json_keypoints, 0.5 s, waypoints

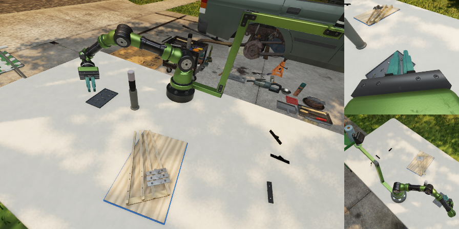R 310 -369 73, 59 68 -43, 79 -60 13, 13. Camera 721 275 562, -66 -29 -69, -47 88 8
{"arm": {"points": [238.6, -450.8, 123.7, 296.7, -358.9, 70.4, 322.4, -378.5, 74.7]}}

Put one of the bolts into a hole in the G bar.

{"arm": {"points": [226.7, -484.7, 78.5, 288.3, -390.2, 34.4, 312.8, -411.7, 34.7]}}
